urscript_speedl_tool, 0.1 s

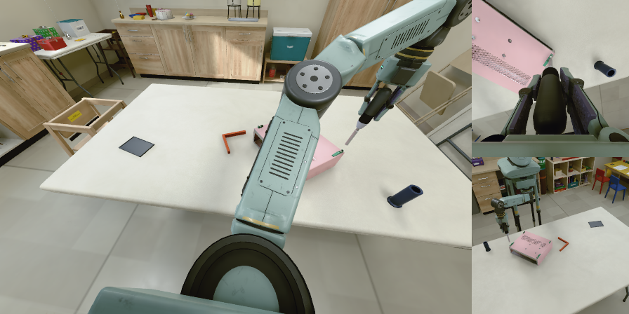R 433 282 443, -3 100 -4, 88 1 -48, 32. Base. Camera 575, 0 75 66, 100 0 0

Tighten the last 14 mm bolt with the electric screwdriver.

speedl(in_tool([0.000, 0.000, 0.000, 0.00, 0.00, 0.00]), a=5)
rq_move(255)
set_base([0.000, 0.000, 0.00])
